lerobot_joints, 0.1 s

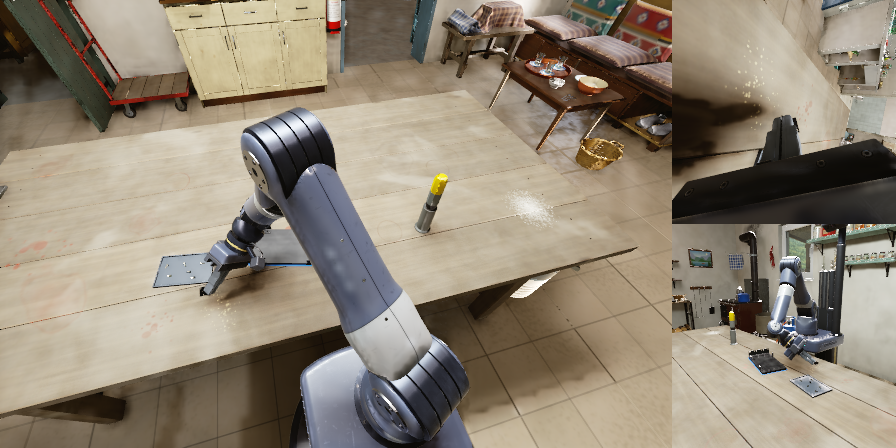R joints -25 54 87 61 65 -57, 391 353 49, -41 68 -61, -47 41 78, 1. Torso joints 430. Base. Camera 15 135 689, 60 -16 -78, -25 -97 0
{"j1.pos": -25.4, "j2.pos": 53.8, "j3.pos": 86.8, "j4.pos": 60.6, "j5.pos": 65.1, "j6.pos": -56.8, "grip.pos": 0, "t1.pos": 430.0, "forward.pos": 0.0, "left.pos": 0.0, "turn_left.pos": 0.0}

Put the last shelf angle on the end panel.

{"j1.pos": -23.6, "j2.pos": 52.5, "j3.pos": 90.2, "j4.pos": 64.1, "j5.pos": 62.8, "j6.pos": -45.8, "grip.pos": 0, "t1.pos": 430.0, "forward.pos": 0.1, "left.pos": 0.2, "turn_left.pos": 0.0}
